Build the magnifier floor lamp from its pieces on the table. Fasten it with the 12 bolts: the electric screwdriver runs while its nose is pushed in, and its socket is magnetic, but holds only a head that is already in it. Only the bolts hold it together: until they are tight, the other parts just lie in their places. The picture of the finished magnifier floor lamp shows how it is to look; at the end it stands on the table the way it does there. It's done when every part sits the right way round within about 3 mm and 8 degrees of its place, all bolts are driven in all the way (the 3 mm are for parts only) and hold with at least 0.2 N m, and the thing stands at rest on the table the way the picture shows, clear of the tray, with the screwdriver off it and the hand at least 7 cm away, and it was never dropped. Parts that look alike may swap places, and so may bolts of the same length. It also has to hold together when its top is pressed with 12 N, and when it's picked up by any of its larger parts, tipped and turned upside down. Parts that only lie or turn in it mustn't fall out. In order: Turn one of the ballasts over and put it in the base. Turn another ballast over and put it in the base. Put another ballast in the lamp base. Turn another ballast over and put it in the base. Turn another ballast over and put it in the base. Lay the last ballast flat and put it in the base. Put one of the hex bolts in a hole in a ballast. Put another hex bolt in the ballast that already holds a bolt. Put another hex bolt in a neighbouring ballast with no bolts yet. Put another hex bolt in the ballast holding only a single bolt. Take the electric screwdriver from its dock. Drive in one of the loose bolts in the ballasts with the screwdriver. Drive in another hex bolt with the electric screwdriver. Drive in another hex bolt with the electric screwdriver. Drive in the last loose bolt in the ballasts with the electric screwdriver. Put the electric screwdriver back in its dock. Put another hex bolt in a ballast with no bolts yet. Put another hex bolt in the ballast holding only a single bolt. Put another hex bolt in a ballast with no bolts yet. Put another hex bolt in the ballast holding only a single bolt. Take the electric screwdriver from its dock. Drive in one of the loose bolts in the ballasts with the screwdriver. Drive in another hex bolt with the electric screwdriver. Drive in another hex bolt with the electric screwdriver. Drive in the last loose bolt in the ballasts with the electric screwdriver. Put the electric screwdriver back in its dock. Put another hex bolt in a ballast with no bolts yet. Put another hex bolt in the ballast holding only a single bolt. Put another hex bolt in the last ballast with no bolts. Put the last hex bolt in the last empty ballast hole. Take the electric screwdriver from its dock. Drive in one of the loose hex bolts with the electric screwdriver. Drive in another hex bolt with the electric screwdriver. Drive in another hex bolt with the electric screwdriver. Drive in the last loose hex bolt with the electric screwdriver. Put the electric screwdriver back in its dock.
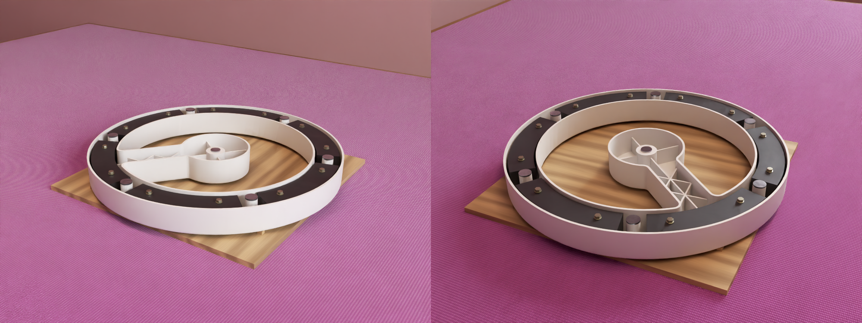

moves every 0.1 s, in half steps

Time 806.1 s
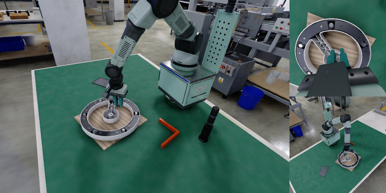C536 R475634419503600509597499474020e515506405

R458498587469508510500
R461500586469506508500e419472654
R459500583469506508500e435486651
R459502585471506511500e445496657
